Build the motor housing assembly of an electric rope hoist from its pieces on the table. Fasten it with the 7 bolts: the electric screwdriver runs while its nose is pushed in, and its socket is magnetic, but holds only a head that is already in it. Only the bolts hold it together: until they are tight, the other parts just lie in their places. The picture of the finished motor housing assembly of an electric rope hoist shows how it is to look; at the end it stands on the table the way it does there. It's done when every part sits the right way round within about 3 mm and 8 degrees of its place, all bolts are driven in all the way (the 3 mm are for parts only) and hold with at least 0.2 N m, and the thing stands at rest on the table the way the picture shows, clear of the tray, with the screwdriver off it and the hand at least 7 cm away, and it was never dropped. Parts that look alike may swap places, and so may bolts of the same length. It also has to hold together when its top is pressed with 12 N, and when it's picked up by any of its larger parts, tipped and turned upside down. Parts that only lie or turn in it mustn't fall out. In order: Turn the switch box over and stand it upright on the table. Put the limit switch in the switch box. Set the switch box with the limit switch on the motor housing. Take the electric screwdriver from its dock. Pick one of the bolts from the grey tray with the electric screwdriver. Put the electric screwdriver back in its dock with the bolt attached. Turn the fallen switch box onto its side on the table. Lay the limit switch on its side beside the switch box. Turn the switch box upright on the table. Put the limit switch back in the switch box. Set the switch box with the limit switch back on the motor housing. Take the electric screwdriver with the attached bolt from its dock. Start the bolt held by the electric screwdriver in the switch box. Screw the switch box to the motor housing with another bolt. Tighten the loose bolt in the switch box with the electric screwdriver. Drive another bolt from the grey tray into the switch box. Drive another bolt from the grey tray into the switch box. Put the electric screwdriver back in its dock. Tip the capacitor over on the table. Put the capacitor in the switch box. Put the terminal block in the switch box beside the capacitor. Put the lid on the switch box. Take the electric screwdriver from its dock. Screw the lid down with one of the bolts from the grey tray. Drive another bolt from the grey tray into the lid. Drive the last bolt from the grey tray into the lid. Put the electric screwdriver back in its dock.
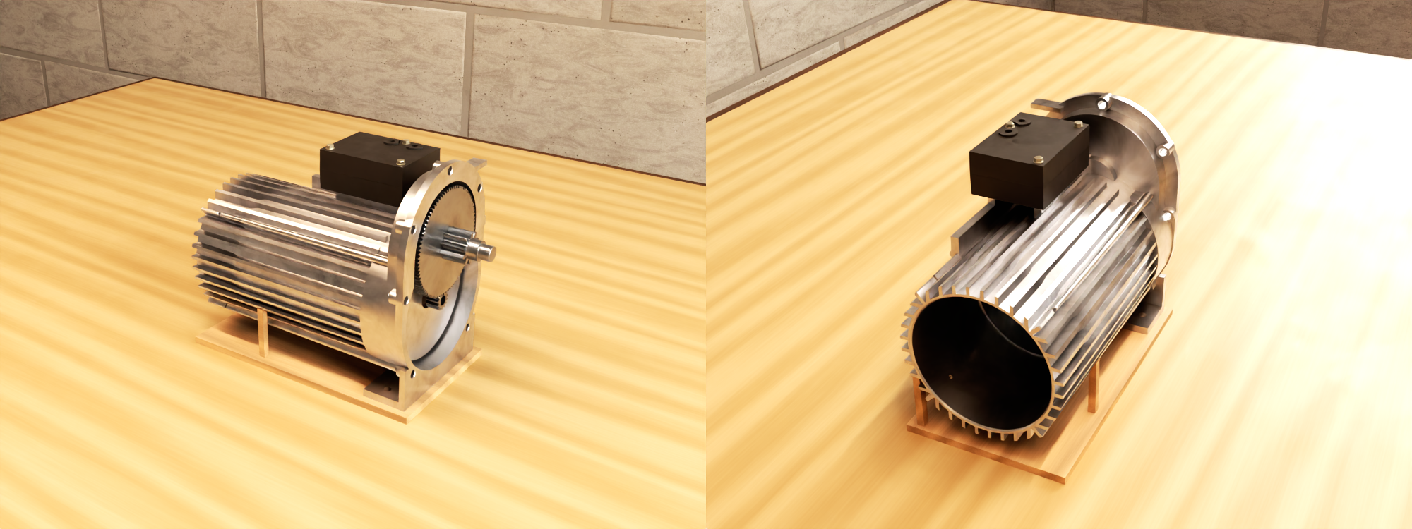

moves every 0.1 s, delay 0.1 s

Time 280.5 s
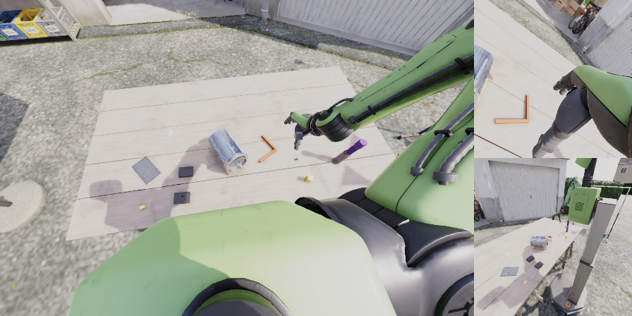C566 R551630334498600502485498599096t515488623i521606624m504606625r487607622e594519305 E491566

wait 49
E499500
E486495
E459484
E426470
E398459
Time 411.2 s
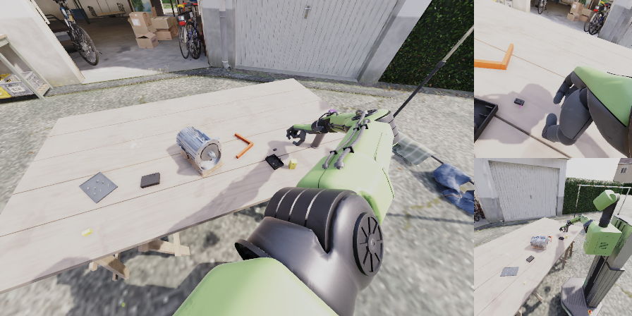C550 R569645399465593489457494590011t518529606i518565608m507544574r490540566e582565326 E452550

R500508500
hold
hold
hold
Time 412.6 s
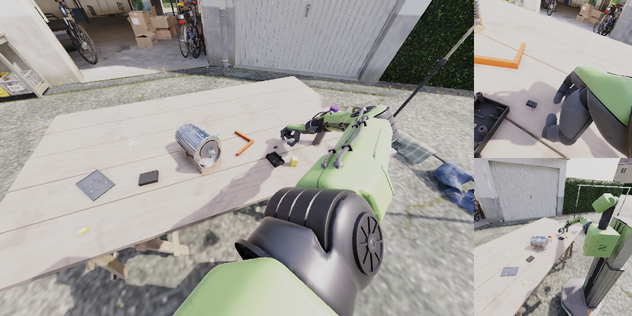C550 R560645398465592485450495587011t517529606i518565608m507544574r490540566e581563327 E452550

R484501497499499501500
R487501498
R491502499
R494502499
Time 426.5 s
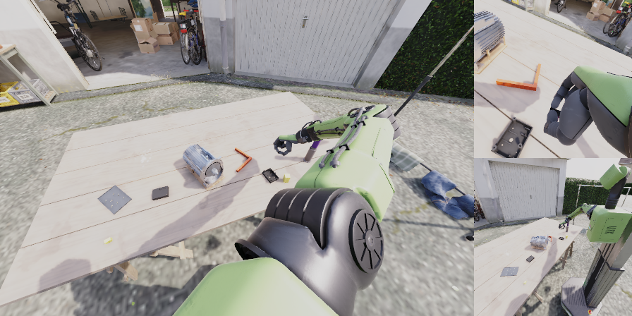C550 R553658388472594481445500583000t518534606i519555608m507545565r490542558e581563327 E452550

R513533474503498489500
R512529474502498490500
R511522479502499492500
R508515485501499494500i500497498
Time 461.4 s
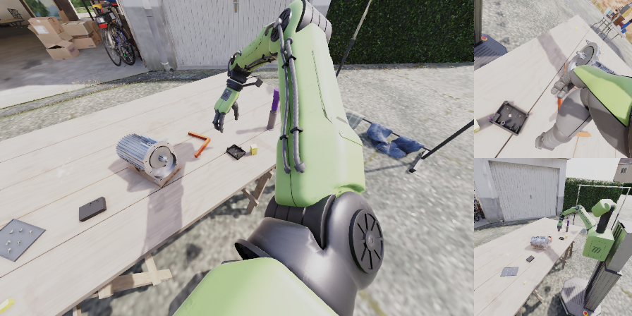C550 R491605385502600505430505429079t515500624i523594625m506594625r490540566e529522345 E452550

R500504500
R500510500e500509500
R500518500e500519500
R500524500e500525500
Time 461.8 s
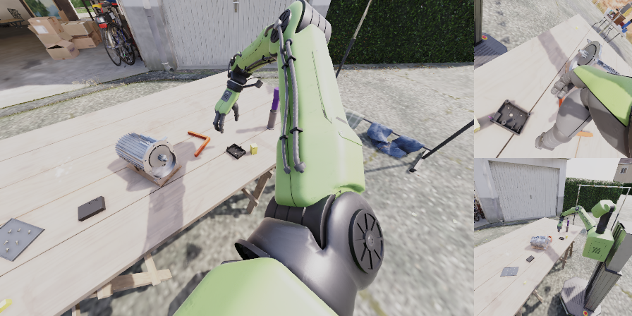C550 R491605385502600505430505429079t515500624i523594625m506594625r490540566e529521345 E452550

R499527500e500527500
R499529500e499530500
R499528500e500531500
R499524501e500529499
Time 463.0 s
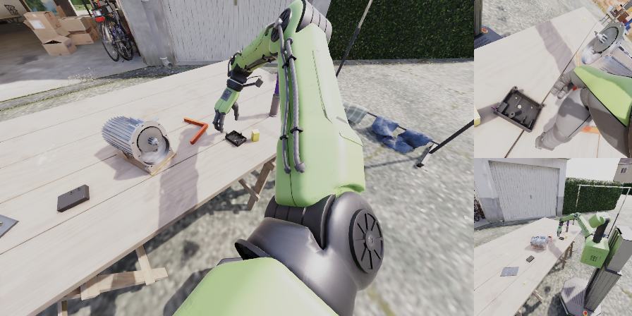C550 R491605385502600505430505429079t515500624i523594625m506594625r490540566e529522345 E452550

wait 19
R501500499
R506499495496500501500
R512499490493499502500
R514502489493499503500
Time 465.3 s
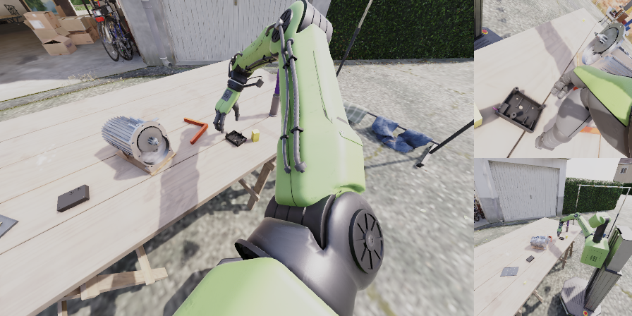C550 R492605384502600503430503428079t515500624i523594625m506594625r490540566e530523345 E452550

R512505490494499502500
R509508491496499501500
R507510493497500501500
R506512496
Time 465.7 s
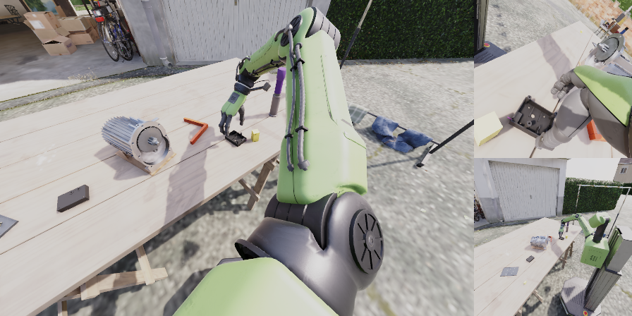C550 R497607379498600494431494427079t515500624i523594625m506594625r490540566e535525345 E452550

R504512498
R501507499
R500502500
hold
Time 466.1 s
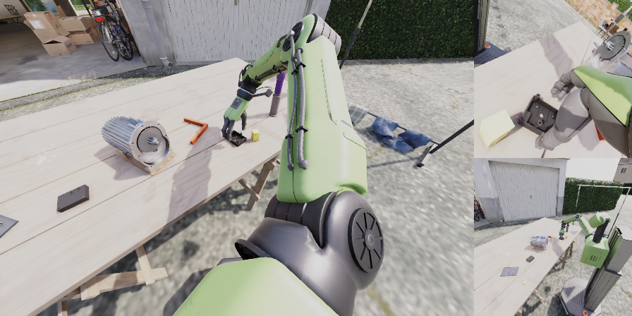C550 R499611378498600493431493428079t515500624i523594625m506594625r490540566e536527346 E452550

R500500500
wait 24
R499503500501500499500
R499509499502500499500
R499512499
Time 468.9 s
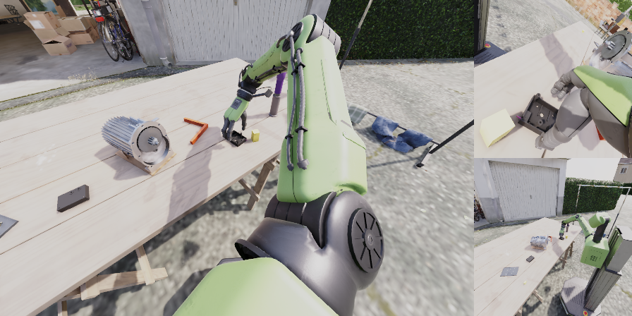C550 R499612378498600493431494428079t515500624i523594625m506594625r490540566e536527346 E452550

R500512499502500500500
R500510499502500500500
R500508499501500499500
R500505499501500499500
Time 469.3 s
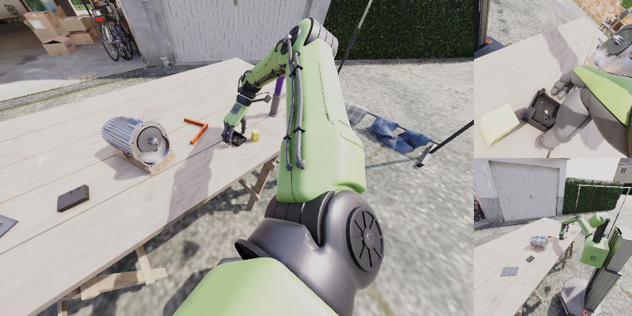C550 R499617377499600496431496428079t515500624i523594625m506594625r490540566e535529346 E452550

R499502500
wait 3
R500500500
Rm500501500
R500500501
hold
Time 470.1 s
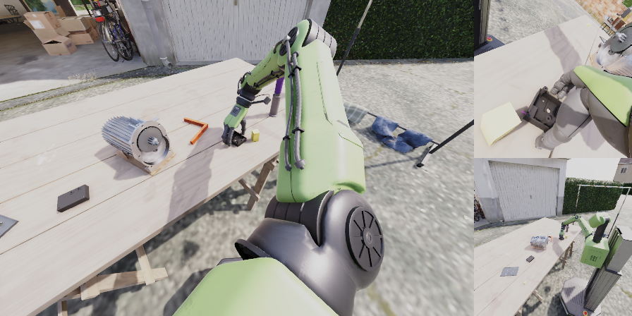C550 R499618378499600497431497428079t515500624i523594625m506594625r490540566e535529346 E452550

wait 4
Rt500503500i500495500m500496500
Rt500510500i500493500m500489500
Rt500505500i500493500m500494500
Rt500504500i500494500m500495500
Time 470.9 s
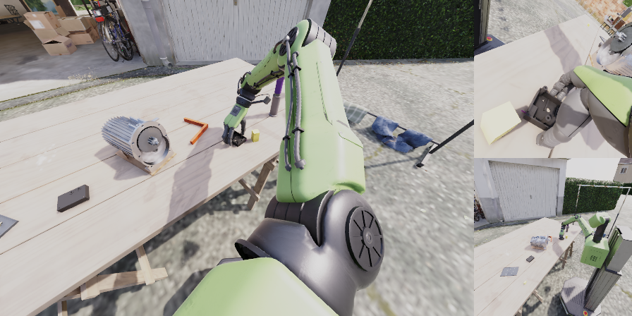C550 R499618378500600497431497428067t515506624i523588625m506587625r490540566e535529346 E452550

Ri500498500m500499500
Rt500506500i500497500m500497500r500500499
Rt500508500i500496501m500495500r500500497
Rt500508500m500495500
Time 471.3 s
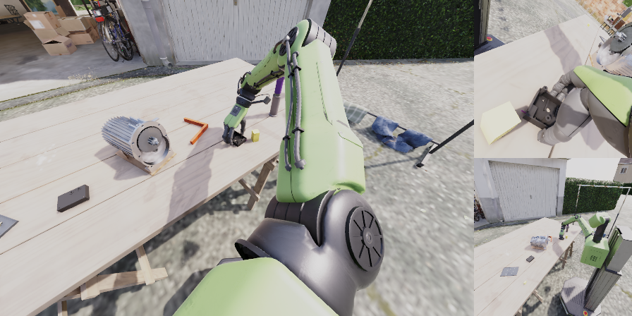C550 R499618378500600497431497428059t515510624i523584625m506585625r490540565e535529346 E452550

Rt500499500i500501500m500499500r500500502
Rt500497500m500501500r500500503
hold
Rm500501500
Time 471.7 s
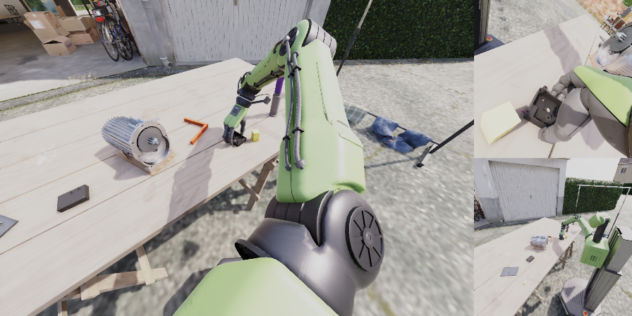C550 R499618378500600497431497428058t515510625i523583625m506583625r490540566e535529346 E452550

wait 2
Rt500505500i500495500m500495500
hold
Ri500495500m500495500
Rt500502500i500499500m500499500
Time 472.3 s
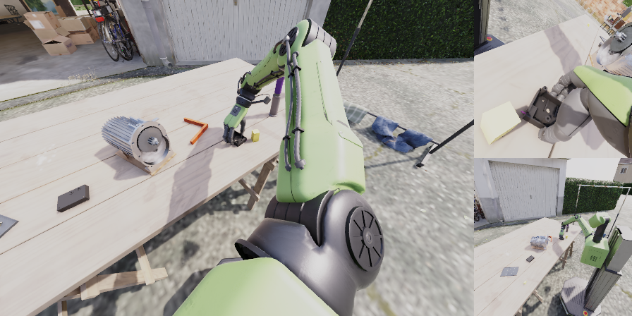C550 R499618378500600497431497428054t515511625i523580625m506580625r490540566e535529346 E452550

Rt500507500i500498500m500498500r500500498
Rt500509499i500497500m500497499r500500497
Ri500496500r500500497
Rt500509499m500496499r500500497
Rr500500497
R500498500r500500497
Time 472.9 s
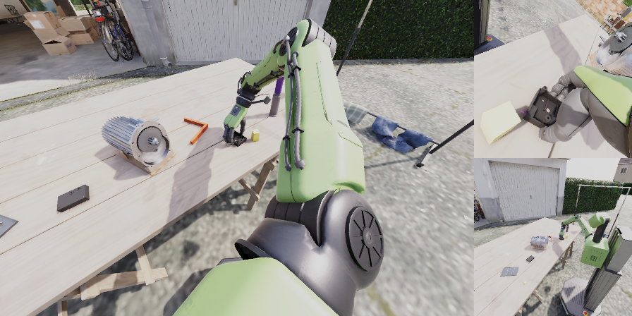C550 R499618378500600497431497428053t515513624i524581626m506581625r490540563e535529346 E452550

R500496500r500500497
R500491500499500501500r500501497
R500485500498500501500t501508499
R500479500497499501500
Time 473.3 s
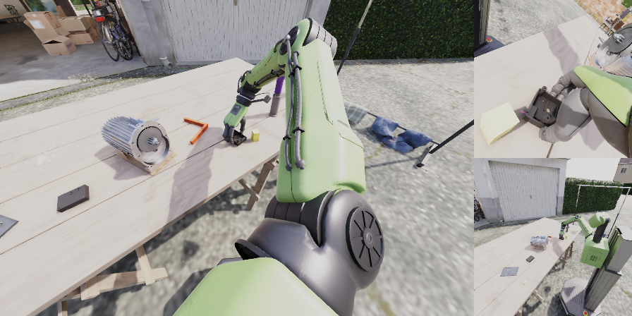C550 R499616378499600496431496428053t515513624i524581626m506581625r490541559e535529346 E452550

R500474500496499501500r500501499
R500480500497500501500
R500492499
Rr500501499
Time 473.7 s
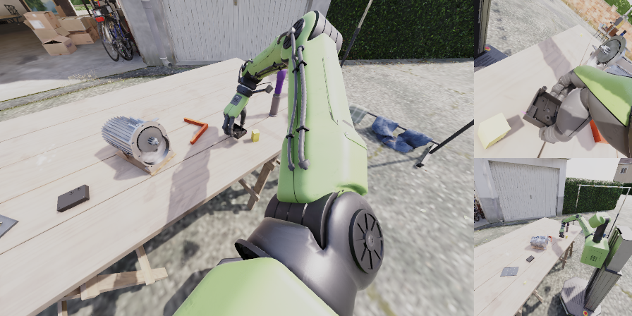C550 R499607378497600491432491427053t515513624i524581626m506581625r490542557e536526345 E452550

hold
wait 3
Rt501508500
hold
hold
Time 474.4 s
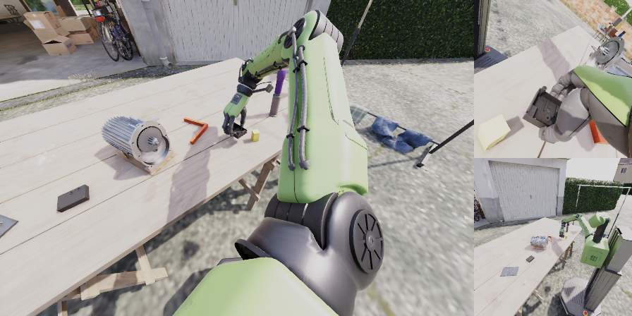C550 R499607378497600491432491427053t516513624i524581626m506581625r490543556e536526345 E452550

Ri499495499
hold
hold
Ri500496500
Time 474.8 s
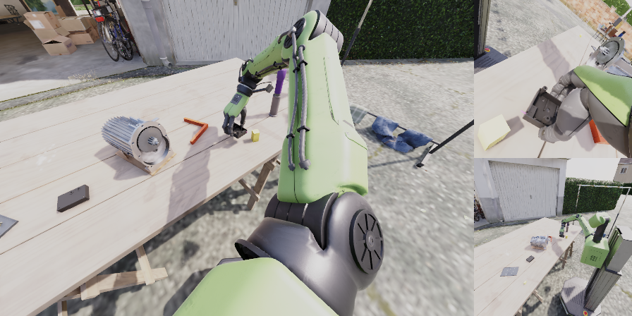C550 R499607378497600491432491427053t516513625i523580625m506580625r490543556e536526345 E452550

hold
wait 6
Rt500508499
hold
Rm500496500
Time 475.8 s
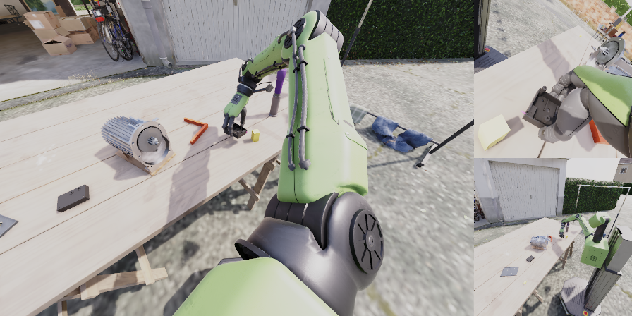C550 R499607378497600491432491427053t516513624i524580625m506580625r490543556e536526345 E452550

hold
R500498500
R500493500e499493500
R500485500e499484500
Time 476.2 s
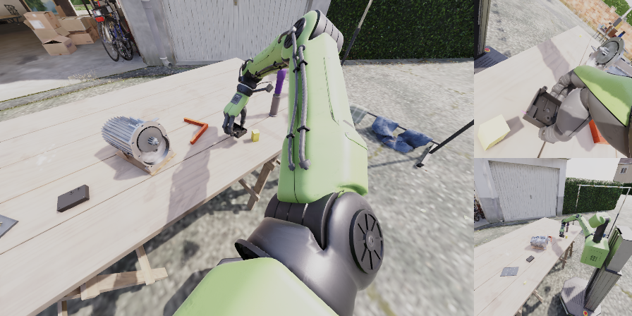C550 R499607378497600491432491428053t516513624i524580625m506580625r490543556e536526345 E452550

R500478499e499477500
R500474499e500474500
R500472499e499471500
R500473499e499471501
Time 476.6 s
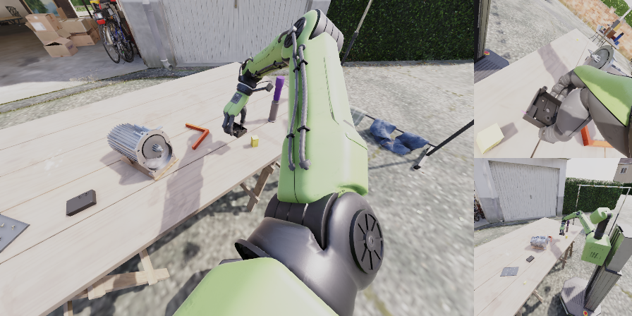C550 R499606378497599490432491427053t516513624i524580625m506580625r490543556e536527345 E452550

R500478499e499474501
R501484499e499479501
R501492499
hold
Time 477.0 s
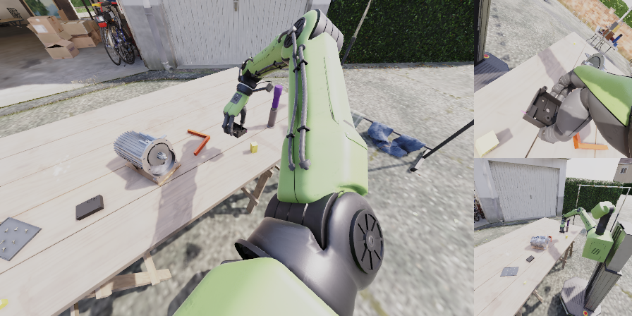C550 R499607378497600491432491427053t516513624i524580625m506580625r490543556e536527345 E452550

hold
hold
hold
hold
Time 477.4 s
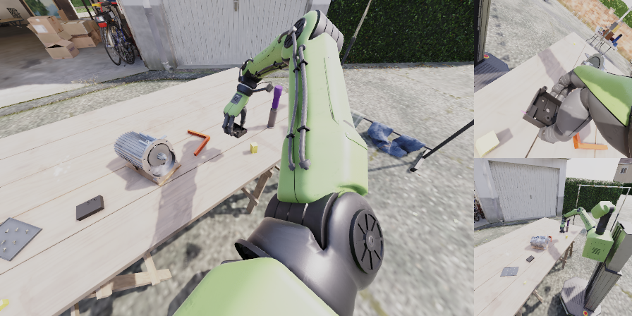C550 R499607378497599490432491427053t516513624i524580625m506580625r490543556e536526345 E452550

R500498500
R500492500e499491500
R500484500e499482500
R500478499e499476500
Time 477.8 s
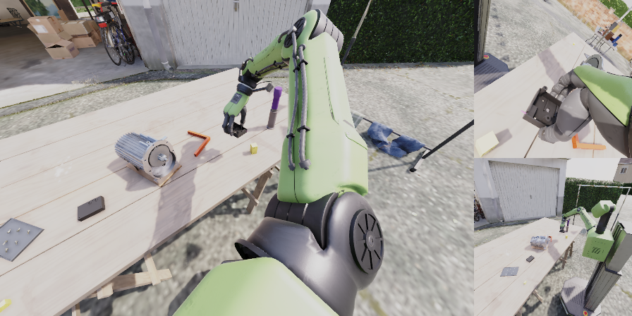C550 R499607378497600491432491427053t516513624i524580625m506580625r490543556e536527345 E452550

R500474499e499473500
R500472500e500471500
R500473499e499471500
R500477499e499473501
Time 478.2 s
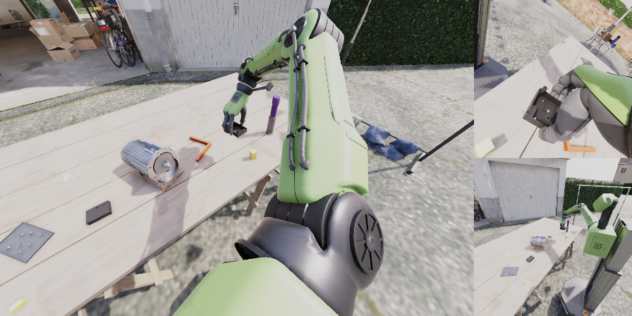C550 R499605378497599490432491428053t516513624i524580625m506580625r490543556e536527345 E452550

R501484499e499479501
hold
hold
hold
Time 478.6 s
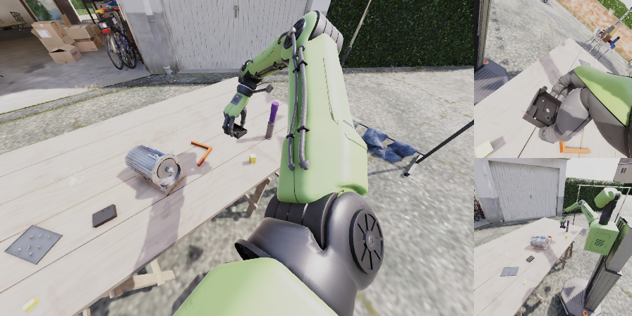C550 R499607378497600491432491427053t516513624i524580625m506580625r490543556e536526345 E452550

hold
hold
Rm500496499
hold
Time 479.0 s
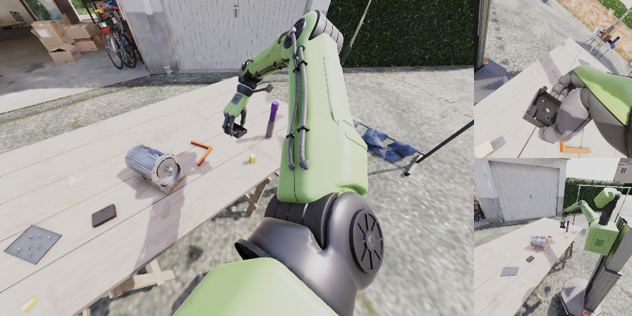C550 R499607378497600491432491427053t516513624i524580625m506580625r490543556e536526345 E452550

R501499504501502499500
R504497510502505499500
R508495517503509499500
R511493524504514498500
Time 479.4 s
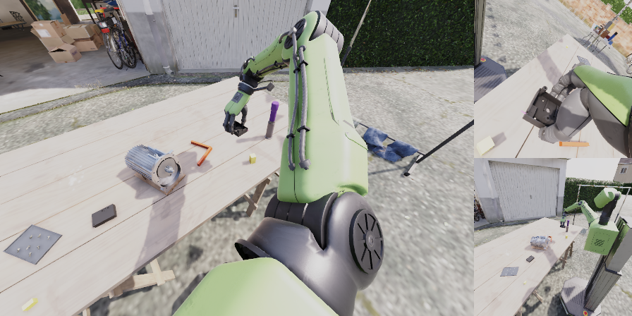C550 R500606381498600492428493431053t516513624i524580625m507580625r490543556e537526345 E452550

R514493527504516498500
R515494527504516498500
R514494524504514498500
R512495519503511498500
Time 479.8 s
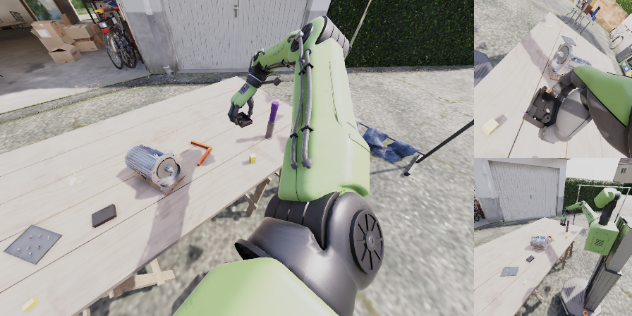C550 R506603392499600498414499450053t516512624i524580625m507580625r490543556e540528345 E452550

R508496513502507499500
hold
R500499501501501500500
hold
